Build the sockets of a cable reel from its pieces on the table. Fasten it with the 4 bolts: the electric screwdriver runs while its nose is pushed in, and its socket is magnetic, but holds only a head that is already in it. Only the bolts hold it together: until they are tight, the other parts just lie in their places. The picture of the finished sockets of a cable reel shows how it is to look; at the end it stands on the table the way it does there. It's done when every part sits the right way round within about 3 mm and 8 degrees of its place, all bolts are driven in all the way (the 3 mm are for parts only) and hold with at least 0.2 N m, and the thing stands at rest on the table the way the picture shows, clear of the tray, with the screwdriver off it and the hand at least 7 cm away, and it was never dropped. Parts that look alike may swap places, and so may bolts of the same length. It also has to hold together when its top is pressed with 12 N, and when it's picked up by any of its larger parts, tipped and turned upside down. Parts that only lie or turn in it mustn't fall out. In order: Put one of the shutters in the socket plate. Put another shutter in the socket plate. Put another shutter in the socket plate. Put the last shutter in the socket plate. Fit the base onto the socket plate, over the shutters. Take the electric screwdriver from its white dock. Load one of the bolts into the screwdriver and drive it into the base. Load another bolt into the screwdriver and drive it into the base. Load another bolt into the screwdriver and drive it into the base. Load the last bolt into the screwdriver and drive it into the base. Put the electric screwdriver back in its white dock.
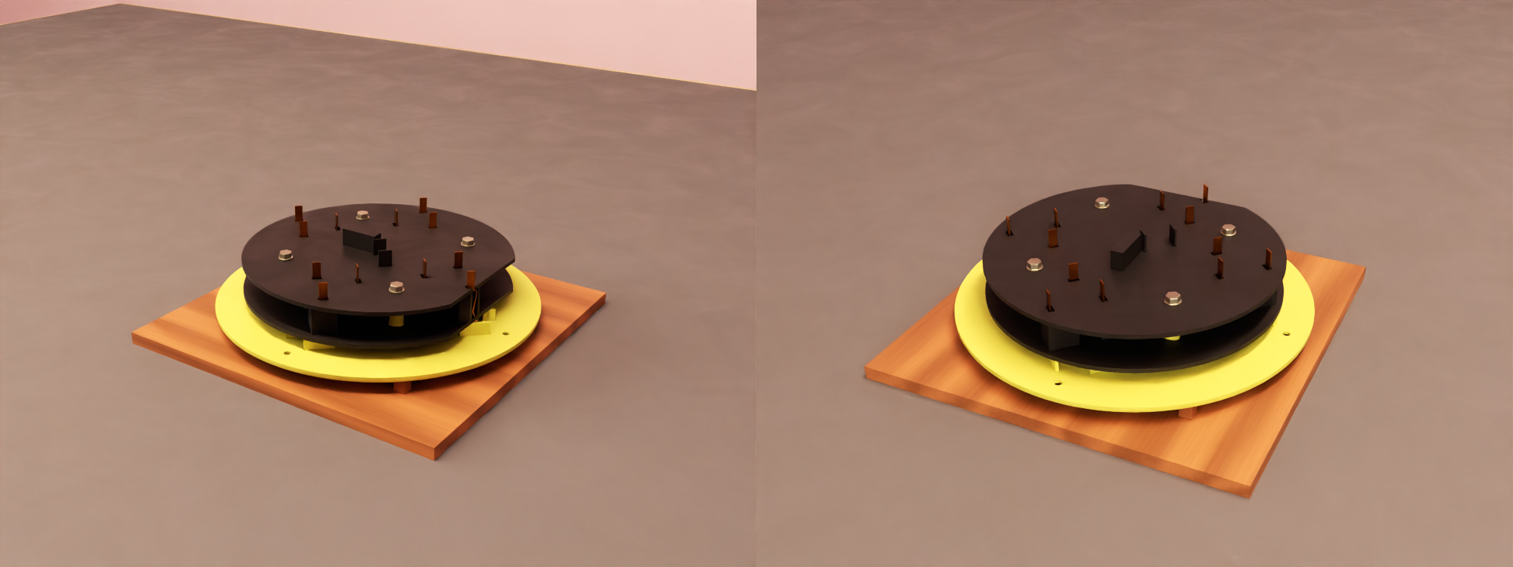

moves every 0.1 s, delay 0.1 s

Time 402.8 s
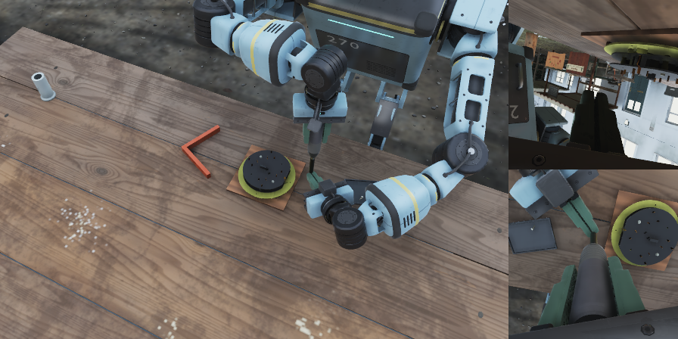C555 R527711416500600499400500500031e470665468 L527746417470533589405501468002e609716407

L500499501506500502500
R500500500 L500499500
L500499500501500500500
hold
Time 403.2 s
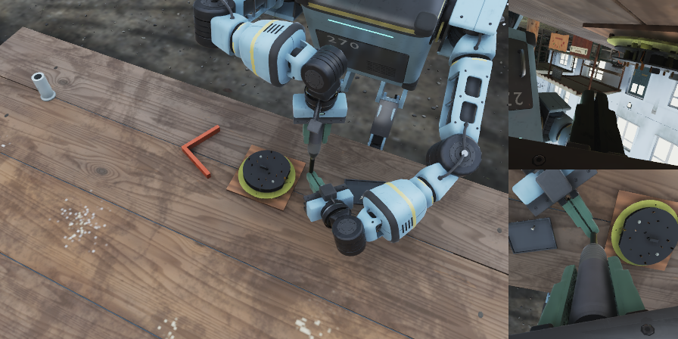C555 R527711416500600500400500501031e470665468 L527746418469523592405501468002e607719409

hold
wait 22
R500500500500496500500
R500500500500489500500
R500500500500483500500
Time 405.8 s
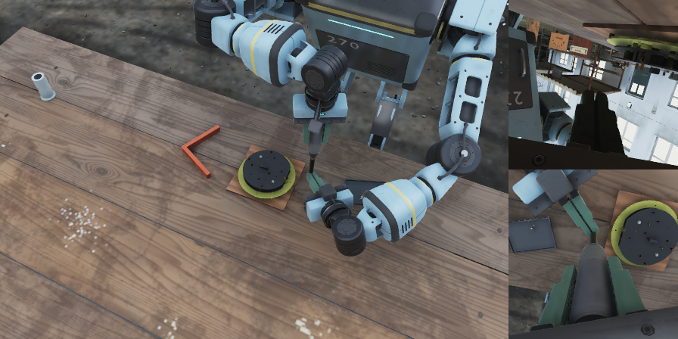C555 R527711416500600500400500498031e470665468 L527746418469523592405502468002e607719409

R500500500500481500500
R500499500500482500500
R500499501500482500500
R500499501500488500500
